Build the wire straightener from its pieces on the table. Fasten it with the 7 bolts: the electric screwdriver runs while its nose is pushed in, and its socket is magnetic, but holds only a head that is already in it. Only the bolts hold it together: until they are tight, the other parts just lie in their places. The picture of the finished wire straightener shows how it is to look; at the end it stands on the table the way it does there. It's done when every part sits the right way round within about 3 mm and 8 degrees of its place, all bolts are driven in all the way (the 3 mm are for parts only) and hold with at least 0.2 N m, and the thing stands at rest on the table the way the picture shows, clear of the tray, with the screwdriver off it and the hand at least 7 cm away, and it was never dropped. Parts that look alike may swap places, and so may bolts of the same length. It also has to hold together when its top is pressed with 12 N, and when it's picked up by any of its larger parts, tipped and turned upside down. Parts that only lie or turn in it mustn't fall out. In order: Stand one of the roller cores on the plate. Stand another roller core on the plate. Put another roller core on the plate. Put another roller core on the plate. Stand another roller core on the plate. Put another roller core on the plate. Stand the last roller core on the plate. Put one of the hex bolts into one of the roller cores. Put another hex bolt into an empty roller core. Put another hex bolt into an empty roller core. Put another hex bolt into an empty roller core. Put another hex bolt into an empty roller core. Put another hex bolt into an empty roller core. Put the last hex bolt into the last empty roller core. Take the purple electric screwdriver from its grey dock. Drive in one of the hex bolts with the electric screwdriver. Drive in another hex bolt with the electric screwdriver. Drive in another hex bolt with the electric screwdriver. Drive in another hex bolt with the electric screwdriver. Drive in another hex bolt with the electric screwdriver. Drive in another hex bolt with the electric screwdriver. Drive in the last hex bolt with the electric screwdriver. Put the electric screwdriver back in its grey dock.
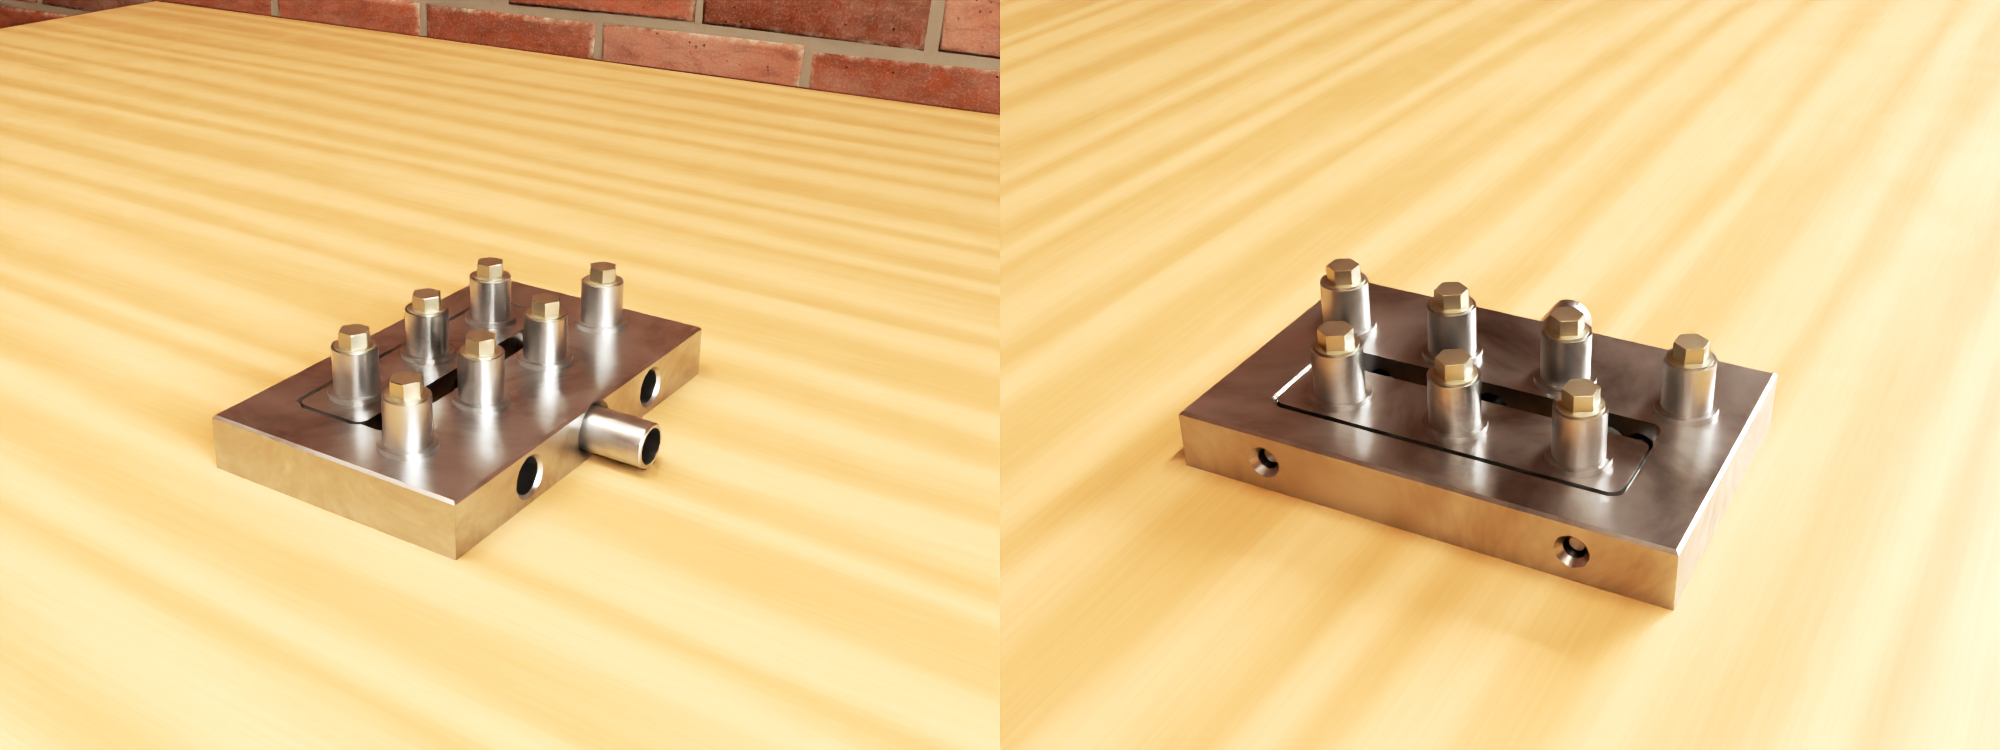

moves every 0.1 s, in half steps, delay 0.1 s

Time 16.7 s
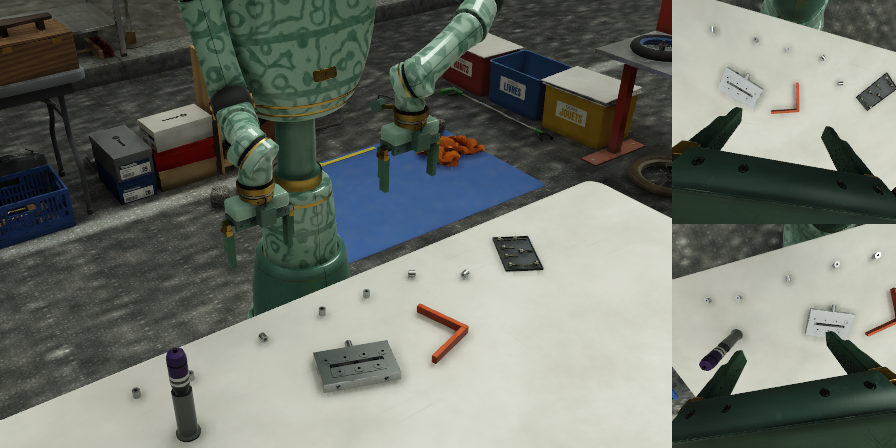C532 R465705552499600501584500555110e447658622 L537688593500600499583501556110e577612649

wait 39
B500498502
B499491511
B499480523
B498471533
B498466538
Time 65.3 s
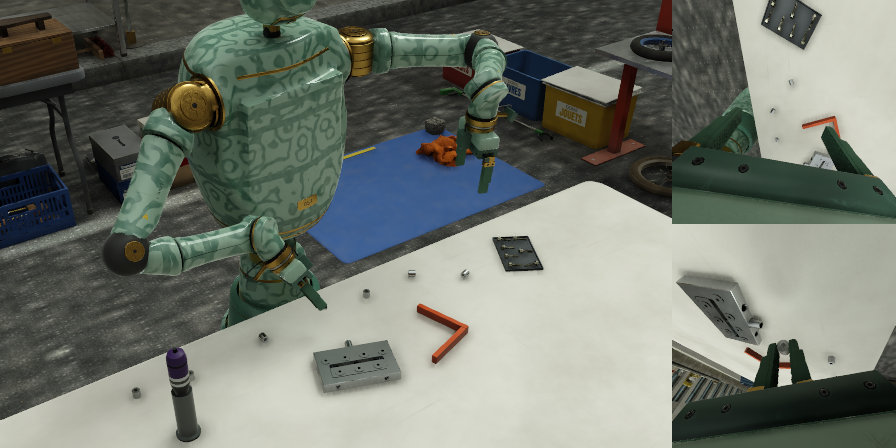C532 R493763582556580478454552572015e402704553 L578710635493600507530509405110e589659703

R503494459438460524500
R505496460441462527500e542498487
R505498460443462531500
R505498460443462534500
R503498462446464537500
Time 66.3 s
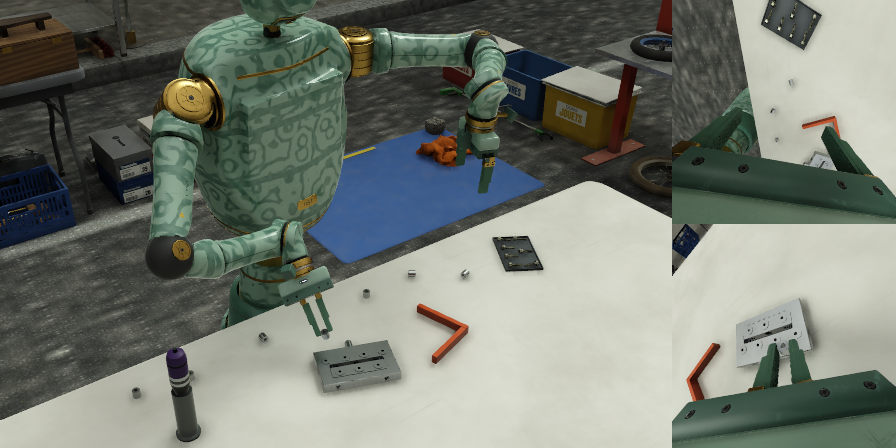C532 R495763559535568435407518469015e424702548 L578710635493600507530509405110e589659703

R502526463475482529500
R499530477489492514500
R500520492
R500510500500500500500
hold
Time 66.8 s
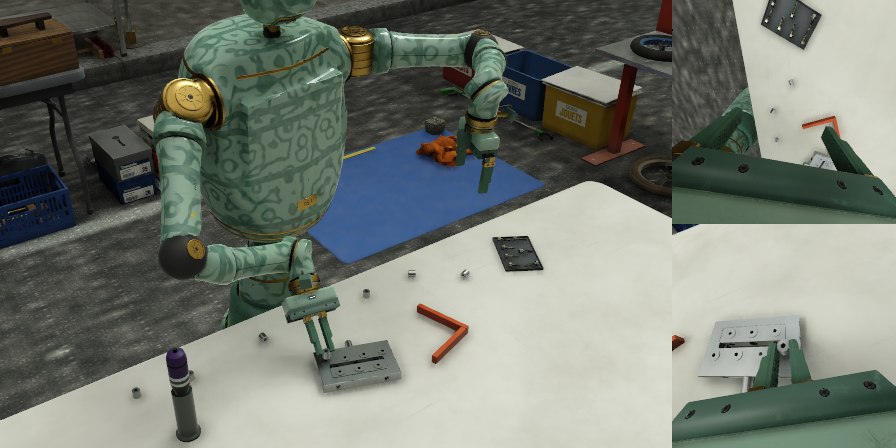C532 R495770554531565430408500460015e428703549 L578710635493600507530509405110e589659703

hold
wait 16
R499500501
R499504501
R499508499
R499508499e507498498
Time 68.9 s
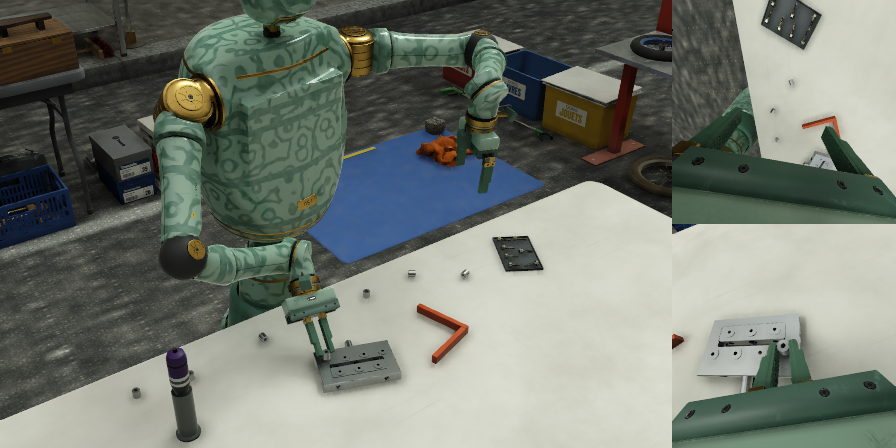C532 R495771554531564430408501460015e428703549 L578710635493600507530509405110e589659703

R499508501
R500508503
R500508503
hold
R499498501
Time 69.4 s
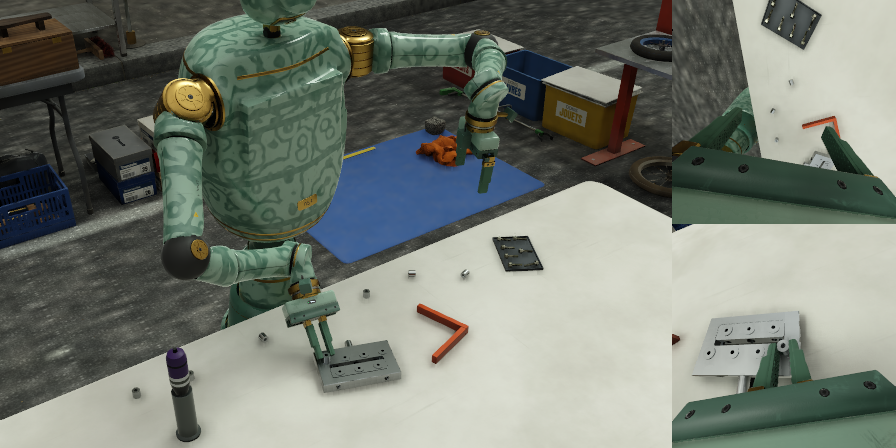C532 R495772554531564430408501460015e430703549 L578710635493600507530509405110e589659703

hold
hold
R500500500
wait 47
R499500501500500500515
R499500501500500500509
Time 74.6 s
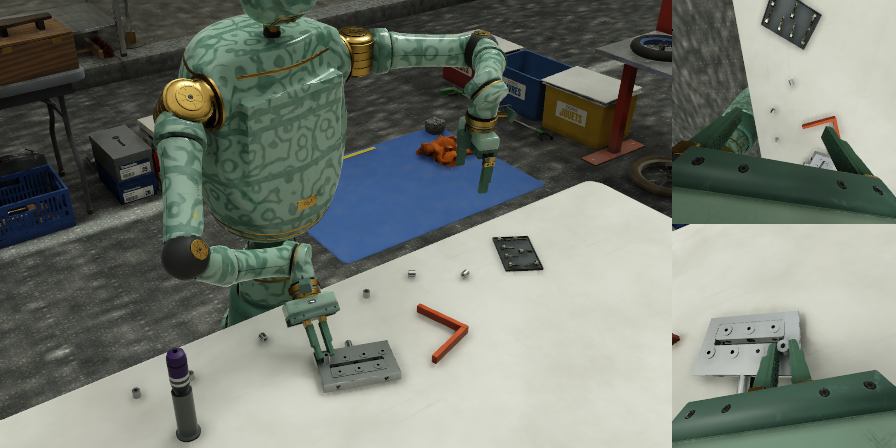C532 R495772554531565430408501460015e430703549 L578710635493600507530509405110e589659703

hold
R500498500
hold
R500494500
R497486500
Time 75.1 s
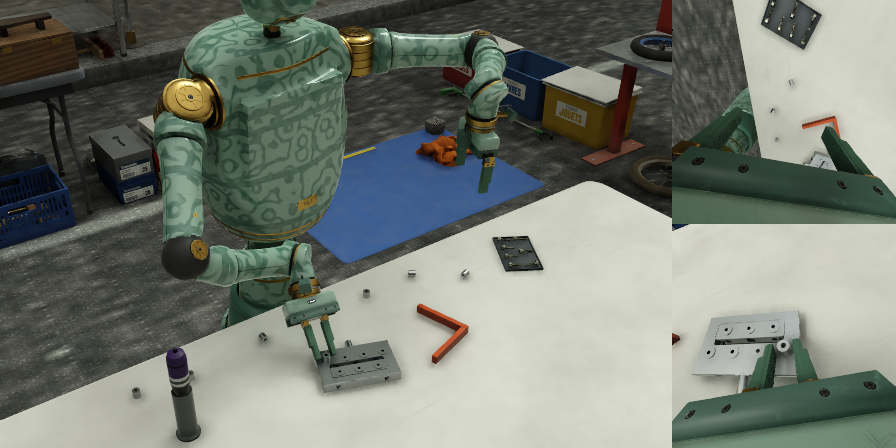C532 R495771554531565430408501460024e429703549 L578710635493600507530509405110e589659703

R497470500
R493456502501498501508
R478446512510498510500
R462444522520498519500
R454464528532496527500
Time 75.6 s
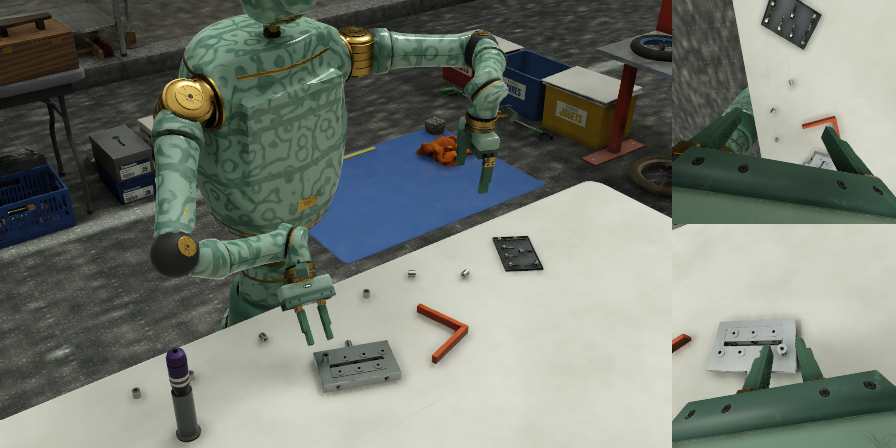C532 R489759558525575439409496458032e424698545 L578710635493600507530509405110e589659703

R451486531542494534500e478452474
R453498530548492537500
R454504528549490535500
R453508530550490534500
R453508530553490534500
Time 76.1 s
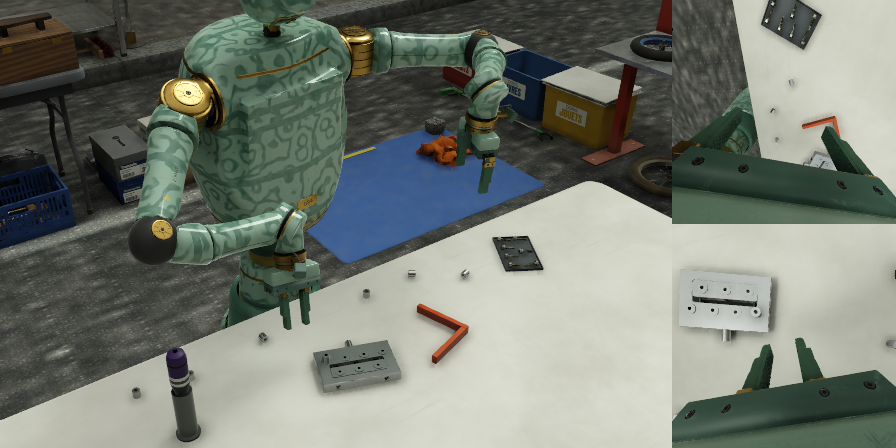C532 R476759566499598480416488446032e417686540 L578710635493600507530509405110e588659703

R453510530555490532500
R456514530553490528500
R458520529553490525500
R461526527549492521500
R468532522534494516500
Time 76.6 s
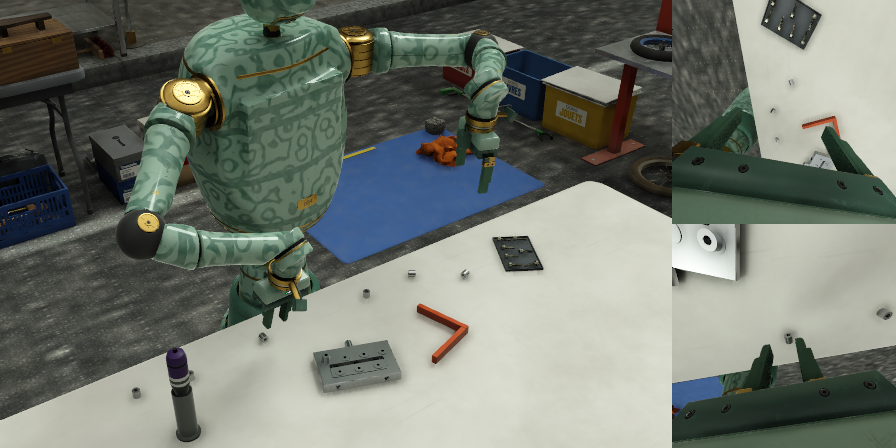C532 R465764573477595522424497436032e414685539 L578710635493600507530509405110e588659703

R478536515519496509500
R487530507509498503500
R496520504503500500500
R499510501
hold
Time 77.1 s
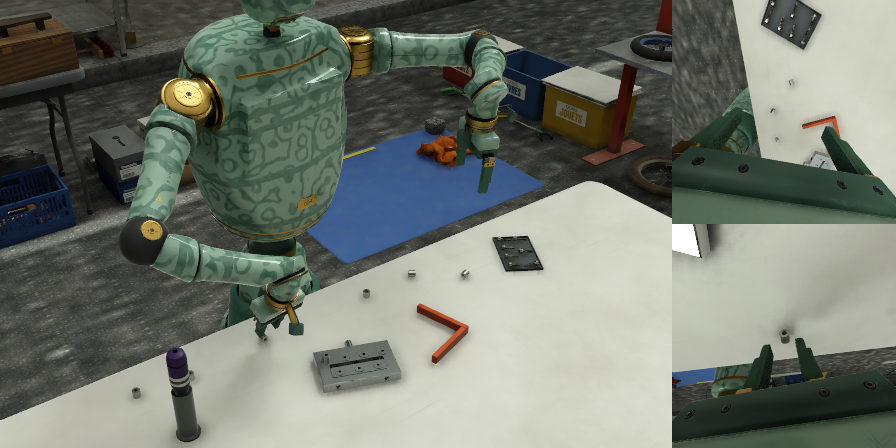C532 R462771575473591530425500434032e414689541 L578710635493600507530509405110e588659703

hold
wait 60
R500496500499502501500
R500488500497508503500
R500482500495520506500
R497484500486540512500
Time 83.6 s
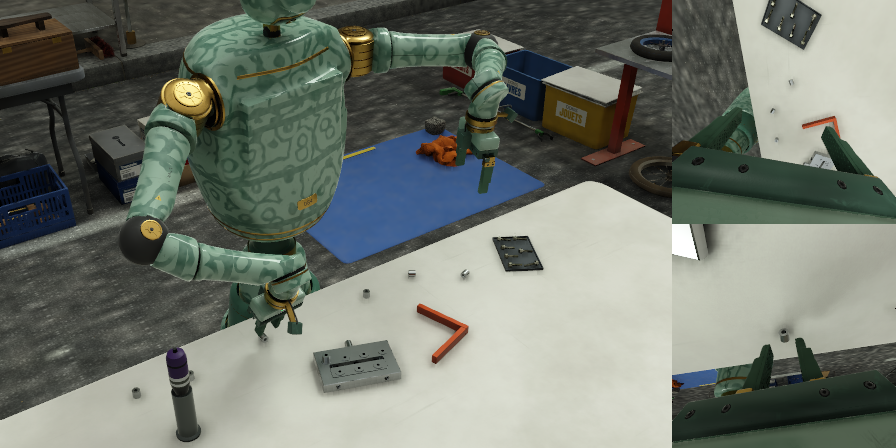C532 R462768575473592530418494444032e414688540 L578710635493600507530509405110e588659703

R497488500479558516500
R497492503476570519500
R497494503475576521500
R500494503475578521500
R499496501476578519500
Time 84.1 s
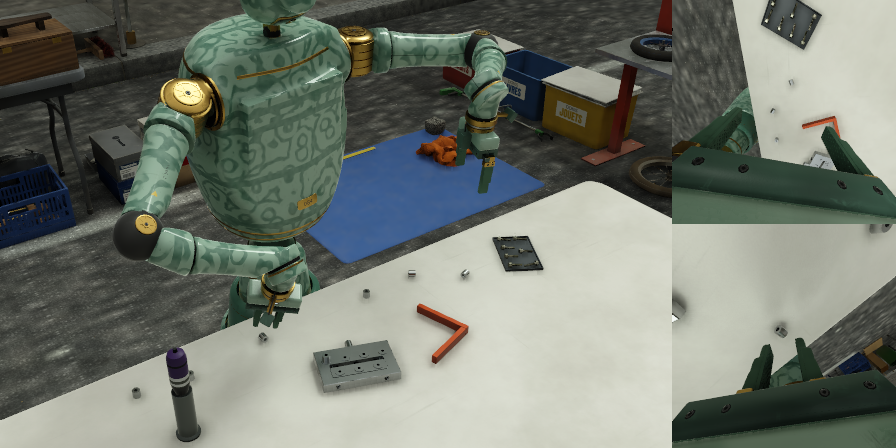C532 R462766575475593526404473505032e412685539 L578710635493600507530509405110e588659703

R497500500476580519500
R497500500476580519500
R499500501478580518500
R499500501479580516500
R499500501479580516500
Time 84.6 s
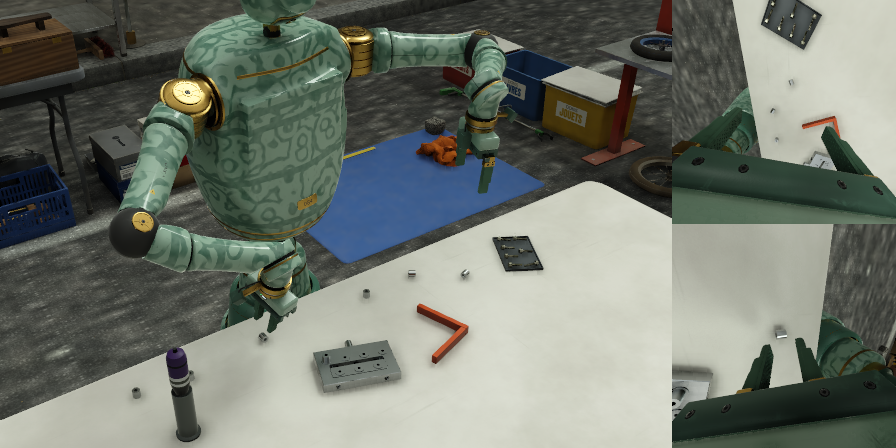C532 R461766575479595524442468575032e410683539 L578710635493600507530509405110e588659703

R499500501479582516500
R499500501481582515500
R497502503481582515500
R496504502482582513500
R496506502483580512500
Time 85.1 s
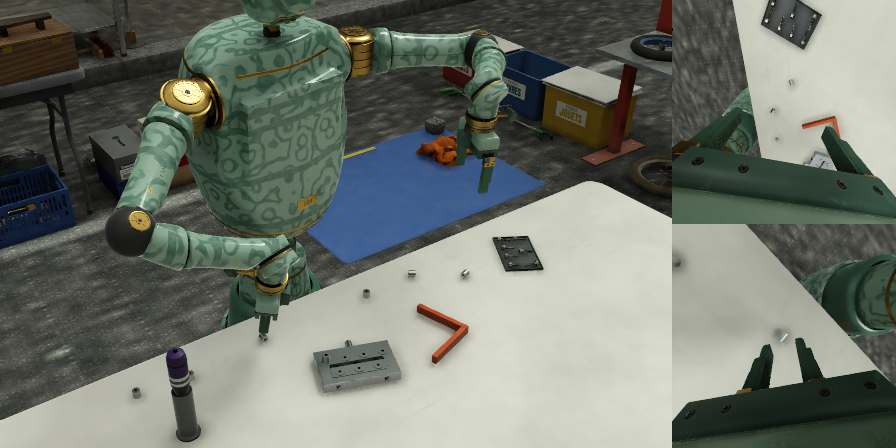C532 R461767575483596521518482597032e409683539 L578710635493600507530509405110e588659703

R497506503485582513500
R497510503485582513500
R496520504485580510500
R496532504487562507500
R497544503494530503500e510518504
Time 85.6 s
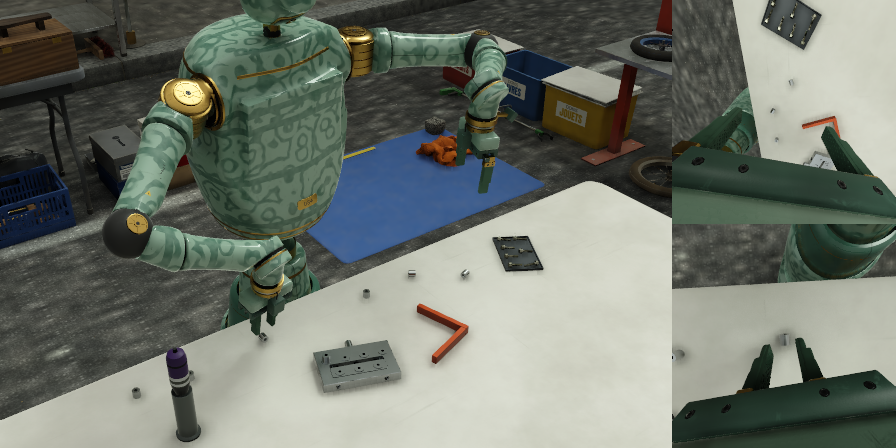C532 R459773576487597518581500559032e408685540 L578710635493600507530509405110e588659703

R499542501
R500526500500500500500
R500510500500500500500
hold
R500498500500500500468
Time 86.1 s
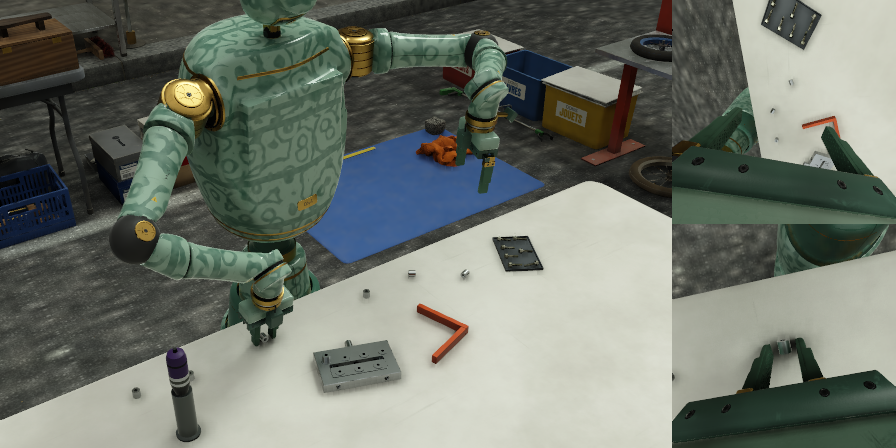C532 R459779576487597518581500558032e410688541 L578710635493600507530509405110e589659703

hold
hold
hold
R499498501
R499492499
R501476496
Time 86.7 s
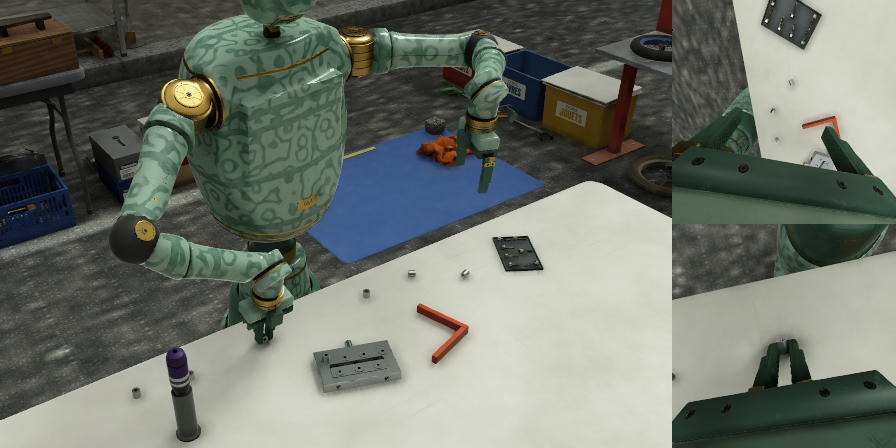C532 R459778576487597518581500558015e409687541 L578710635493600507530509405110e589659703

R507452493
R519444477
R537458447500504500500
R548486429
R550516426500504500500
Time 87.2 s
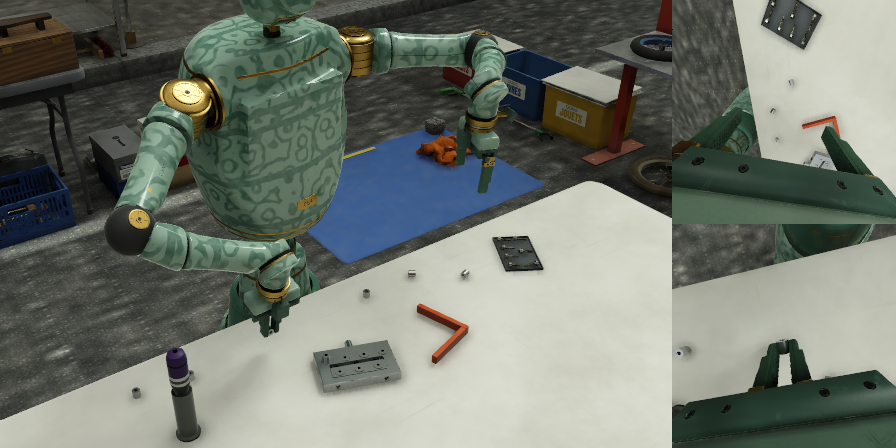C532 R468768563487597519583500557015e411681538 L578710635493600507530509405110e589659703

R541540442
R526550470499502499500
R511546491
R501530499
R499514501
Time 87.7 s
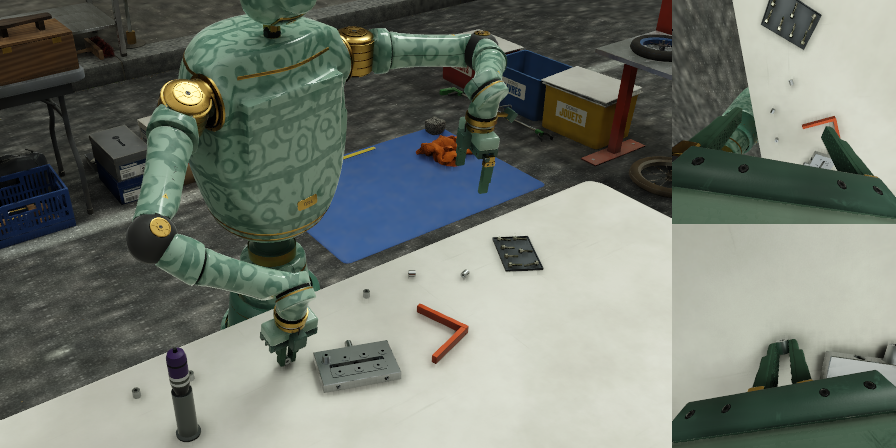C532 R473779557488597519583500555015e418687540 L578710635493600507530509405110e589659703

hold
R499504501500500500517
hold
hold
hold
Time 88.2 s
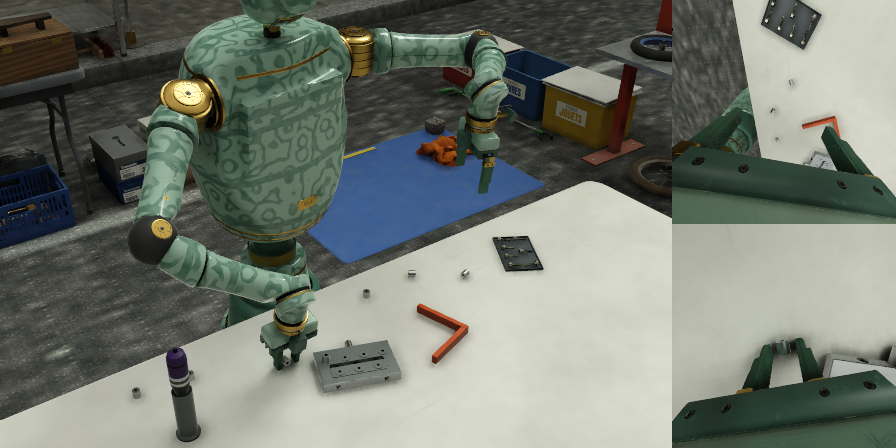C532 R473779557488597519583500555032e418688540 L578710635493600507530509405110e589659703

R499496501499500499500
R499494501494500497500
R497492500487500493500
R497492500474500484500
R496494502463500476500
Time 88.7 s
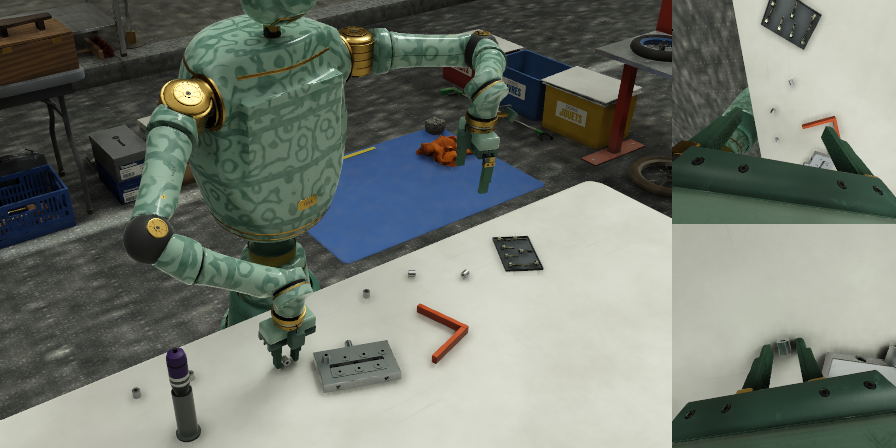C532 R473778557494600508583501556032e415687540 L578710635493600507530509405110e589659703

R496496502457500470500
R499498501452500466500
R499496501450500466500
R499496501450500466500
R501500501451500467500
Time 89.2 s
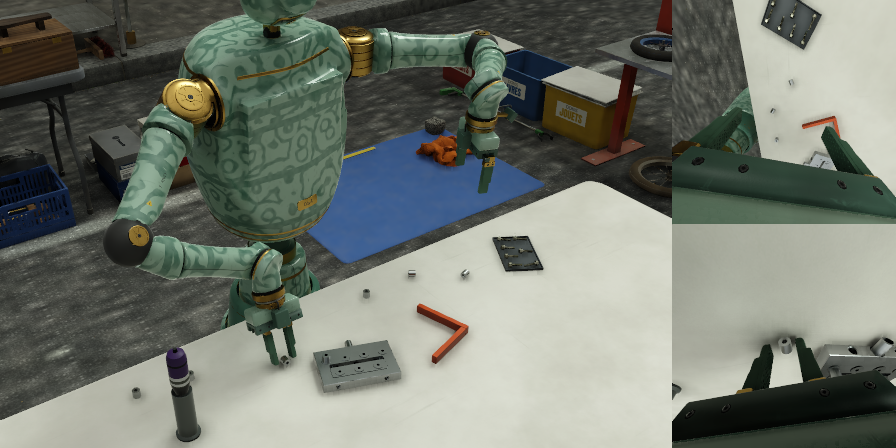C532 R472777558526588460583500555032e404693545 L578710635493600507530509405110e589659703

R500502503460500473500e491540527
R500504503477500484500
R501506501490500493500
hold
R499502501500500500468
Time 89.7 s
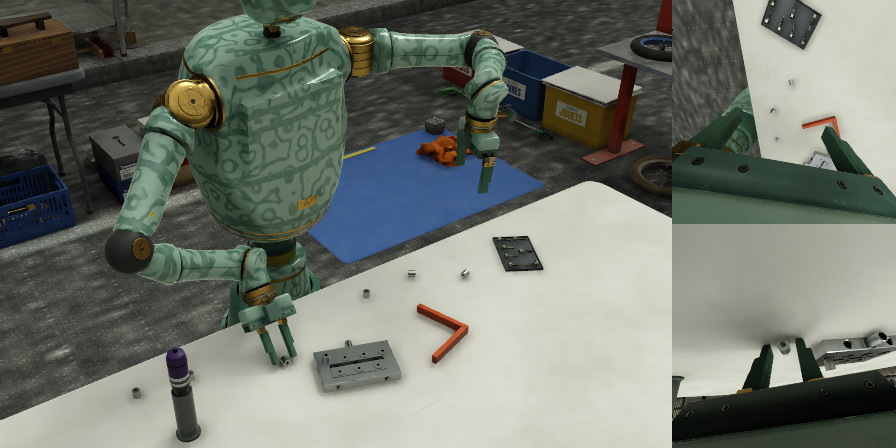C532 R472778558535577447583500555032e403700549 L578710635493600507530509405110e589659703

hold
hold
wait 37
R500494500
R500488500
R501472499
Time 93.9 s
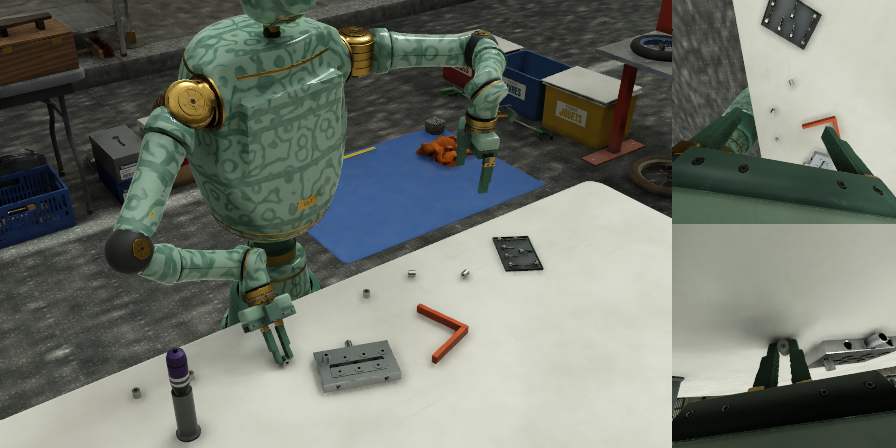C532 R472777558535577448583499555015e403699549 L578710635493600507530509405110e589659703

R504452498
R517446491493490516500
R534452485484476534500e548492482
R539464485479468549500
R535478486478464559500
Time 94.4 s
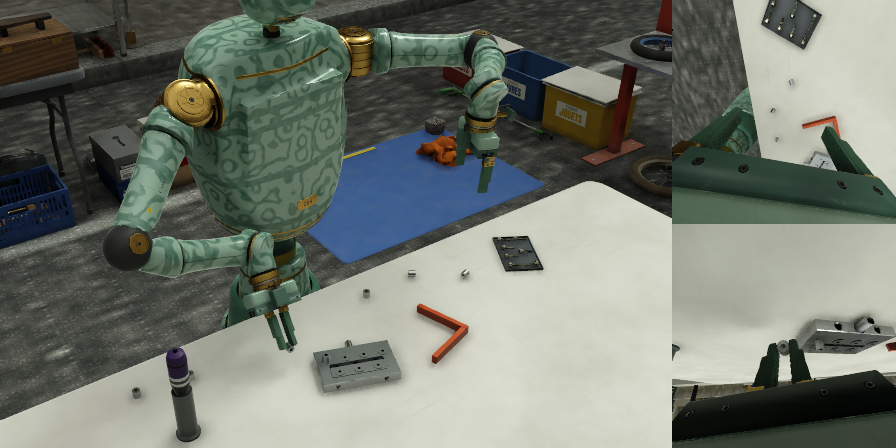C532 R478765555526579445571523566015e410696545 L578710635493600507530509405110e589659703

R531488488481462561500e582502492
R528492488485460563500
R527494489489460564500
R528494491491462565500
R528496491493462565500
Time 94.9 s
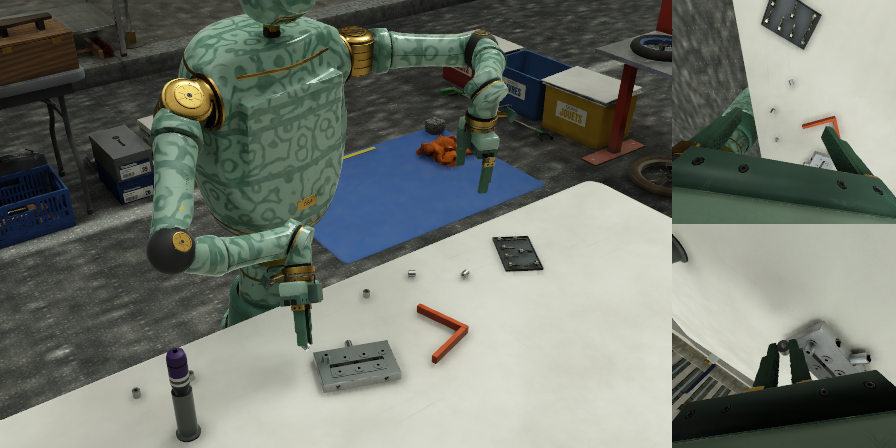C532 R486763552502579439522559578015e431696545 L578710635493600507530509405110e589659703

R528498491499462565500
R527498489505462565500
R527498489507462565500
R525502491510464565500
R525502491513466565500
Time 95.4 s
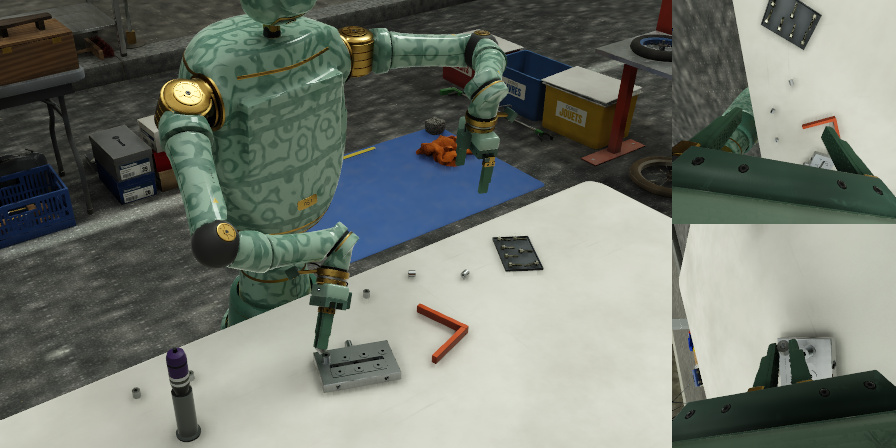C532 R494762549476574437455549575015e451695549 L578710635493600507530509405110e589659703

R527504489517466563500
R529508486520466560500
R528520488517474546500
R520532494511484529500
R510528498505492513500
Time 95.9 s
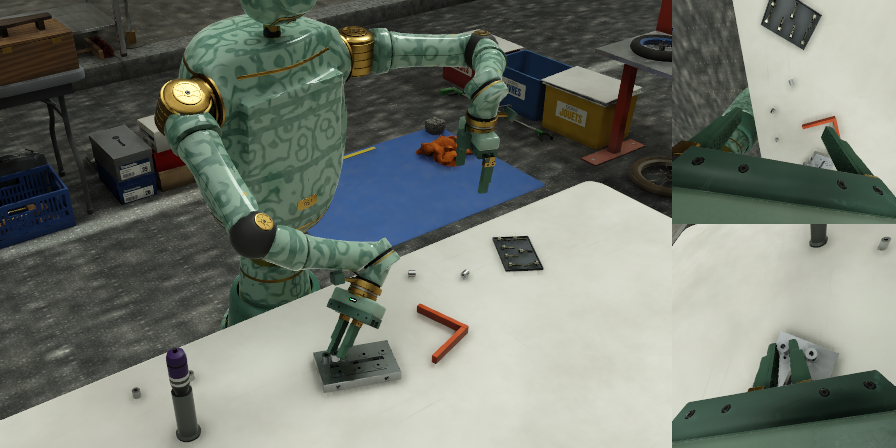C532 R501768546454564439420501561015e464698560 L578710635493600507530509405110e589659703

R504516498
R500508497
R499504499
hold
R500498500500500500500
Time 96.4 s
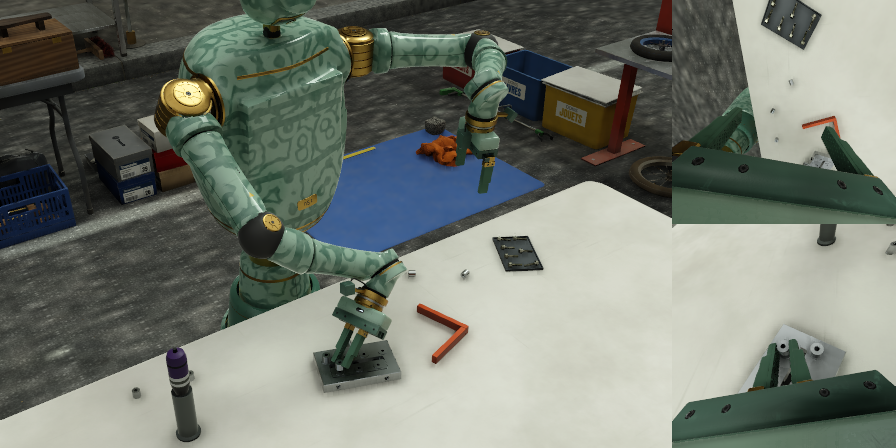C532 R502770546455564438420500559015e465700562 L578710635493600507530509405110e589659703

R500498500
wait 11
R499500501
R500504500
R499508499
R500510500
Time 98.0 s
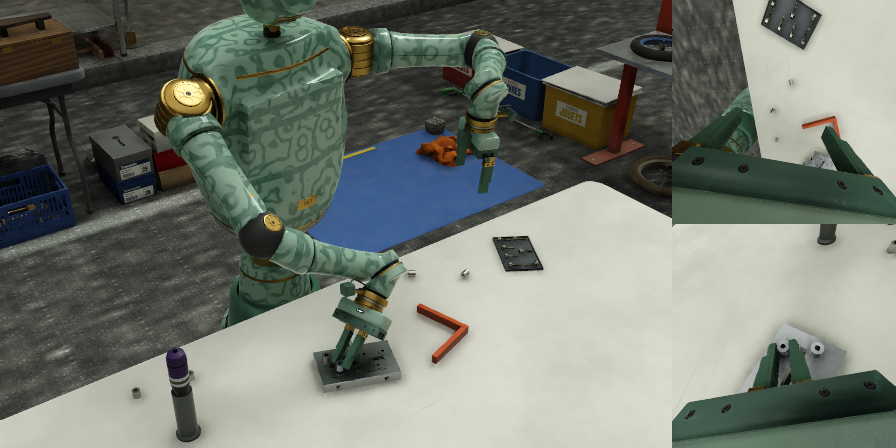C532 R502771546455564438420500560015e465700562 L578710635493600507530509405110e589659703

R500510500
R499506501
R500498500
R499498501
hold
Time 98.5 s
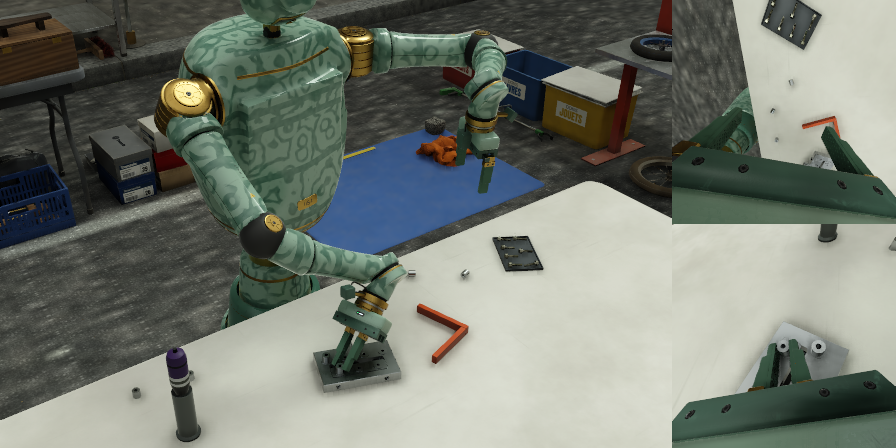C532 R502772545455564438420500559015e465701563 L578710635493600507530509405110e589659703

R499500501
hold
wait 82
R499500499500500500514
R499500499500500500509
hold
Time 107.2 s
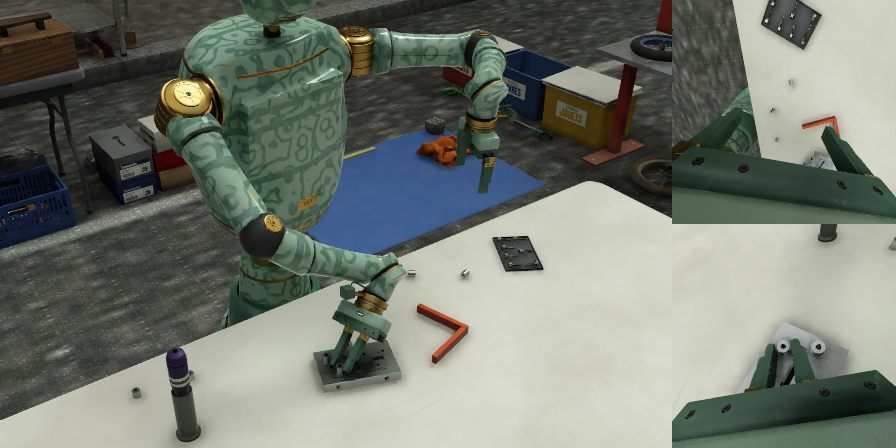C532 R502772545455564438420500559024e465701563 L578710635493600507530509405110e589659703

R499498501
hold
R500494500
R499488499
R497472500
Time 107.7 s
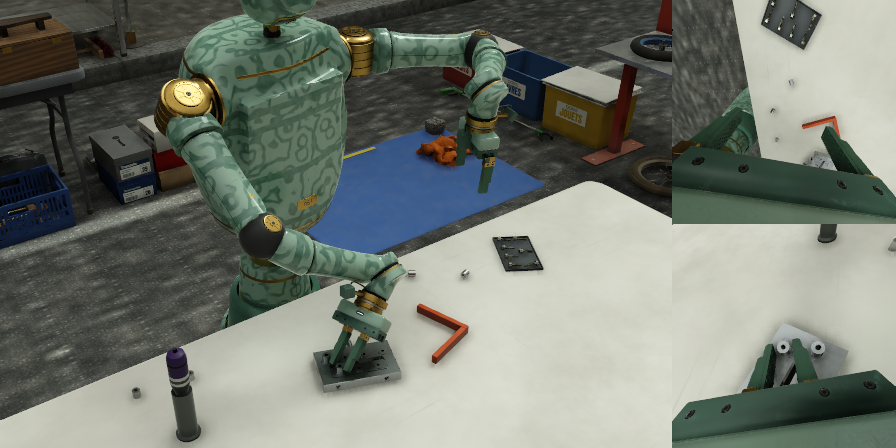C532 R502771545455564438420500559024e465700562 L578710635493600507530509405110e589659703

R490456502500500500508
R466450501504500496500
R439452497508502491500e447450431
R421464497514504488500
R409478497521504484500e398464436
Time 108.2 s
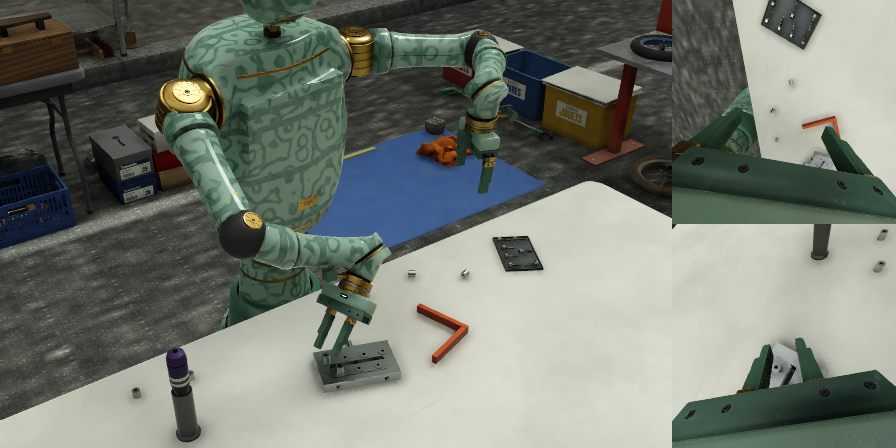C532 R490759545459571443420502560032e452690547 L578710635493600507530509405110e589659703

R408488498523506478500
R408494501526506475500
R407502500528506477500e345496486
R408506498530506477500
R409504500529506475500
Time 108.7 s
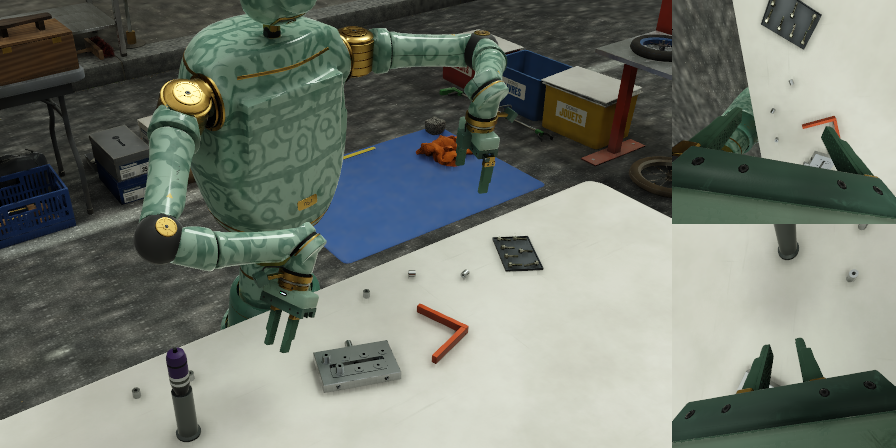C532 R463758545478592468424504565032e413686540 L578710635493600507530509405110e589659703

R414502501529506475500
R414504501532506475500
R414508501532506475500
R415510500532506475500
R417512501532506475500
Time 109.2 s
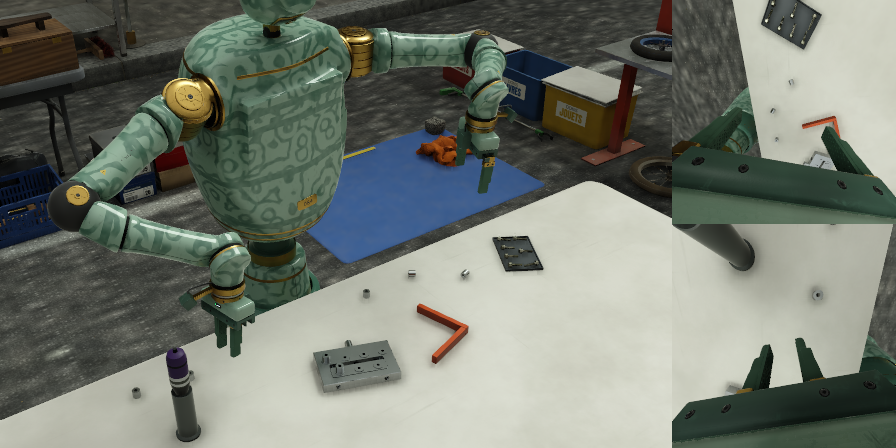C532 R441760545498600494428503569032e378669548 L578710635493600507530509405110e588659703

R418518499529506478500
R424524499525506479500
R441530499517504485500
R462534500510502493500
R482530502
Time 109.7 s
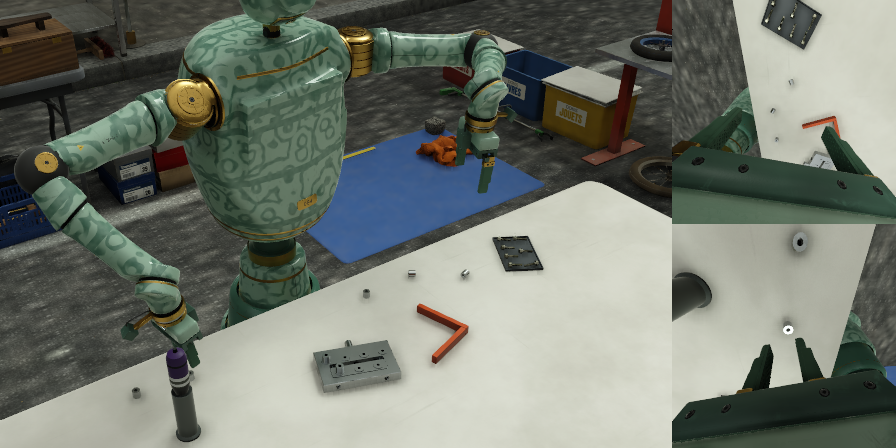C532 R424767545514598513431500573032e369660555 L578710635493600507530509405110e589659703

R494520503
R499510501
hold
hold
hold
hold
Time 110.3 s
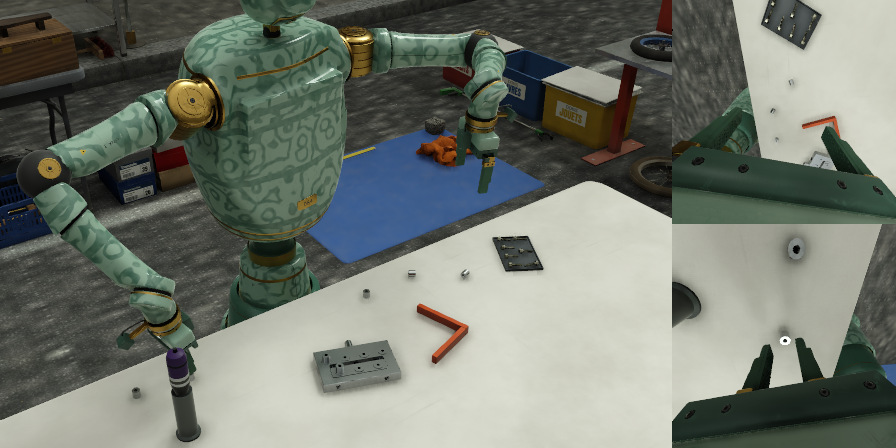C532 R423770545514598514431499573032e370662554 L578710635493600507530509405110e588659703

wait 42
R500500503499500501500
R500500503495500506500
R499500501489500512500
R501502501479500522500
R501504501470500532500
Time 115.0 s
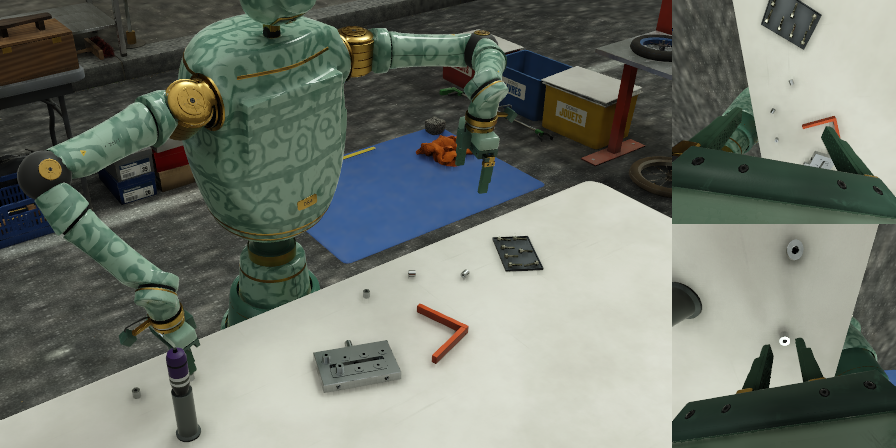C532 R423770546504600505431499572032e371664554 L578710635493600507530509405110e589659703

R501504501464500538500
R501504501460500542500
R500508503456500544500
R502514504460500539500e570578478
R504524504471498528500
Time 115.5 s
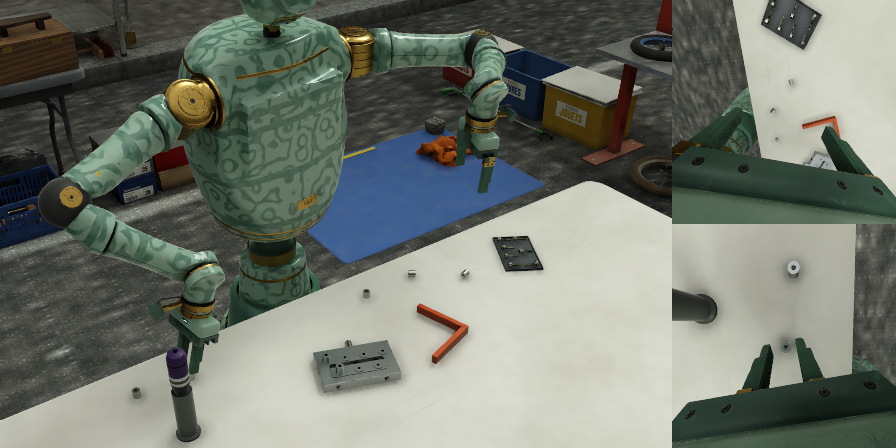C532 R423773546468590470432500573032e384680548 L578710635493600507530509405110e589659703

R502530504484498517500
R497526506493500510500
R499514501
R499506501
R499502501500500500468
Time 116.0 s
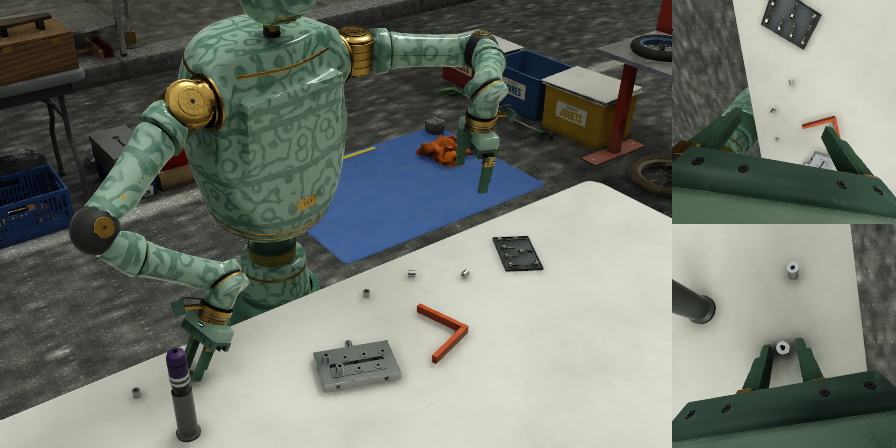C532 R424778547461584463431500573032e390688548 L578710635493600507530509405110e589659703

hold
hold
hold
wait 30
R500498500
R500494500
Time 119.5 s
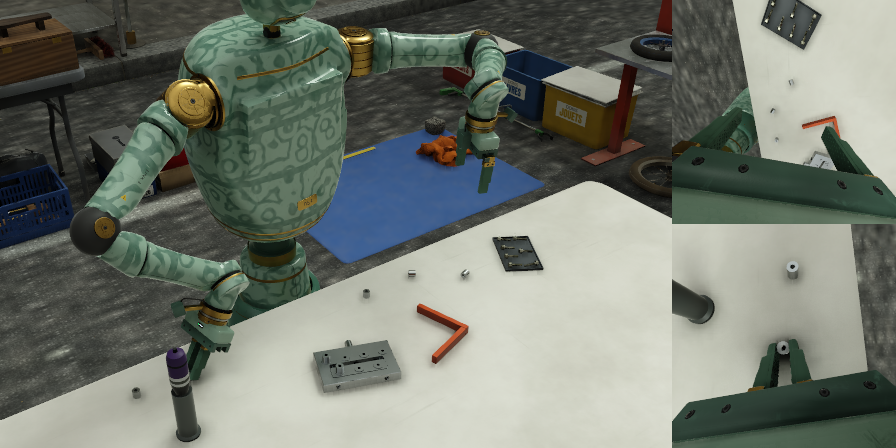C532 R424778547461584463431500572015e390688548 L578710635493600507530509405110e589659703

R500486500
R506466500
R517448500
R545446502500496500500
R575454502500490500500
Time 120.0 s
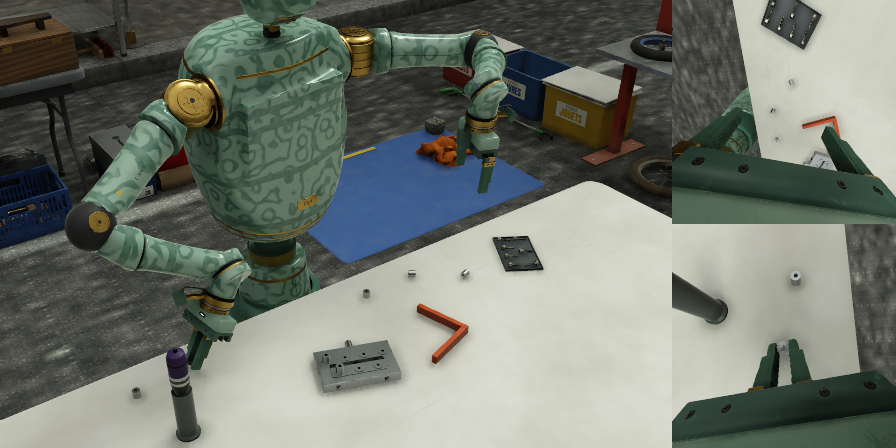C532 R428768547462584462430500571015e390685546 L578710635493600507530509405110e589659703

R589468502501484499500
R593478500501478499500
R593486497501474499500
R593490497501470499500
R596492500501468499500
